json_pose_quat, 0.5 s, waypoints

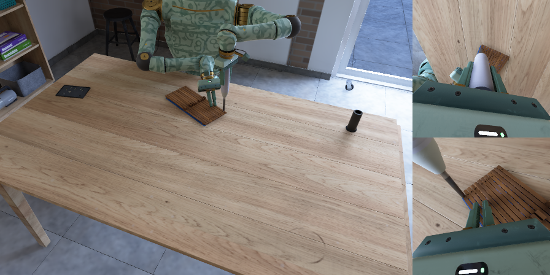R 472 131 30, 70 31 -64, 40 -91 0, 9. L 497 187 187, -1 0 -100, 88 -47 -1, 36. Base. Camera 1688 298 948, -72 -12 -68, -17 99 1
{"right": {"position": [0.472, 0.131, 0.030], "rotation": [0.087, -0.885, -0.187, -0.416], "gripper": 0.009}, "left": {"position": [0.497, 0.187, 0.187], "rotation": [0.001, -0.859, -0.513, 0.004], "gripper": 0.036}, "base": [0.000, 0.000, 0.000]}

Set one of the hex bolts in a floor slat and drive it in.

{"left": {"position": [0.497, 0.186, 0.184], "rotation": [0.001, -0.859, -0.513, 0.003], "gripper": 0.026}}
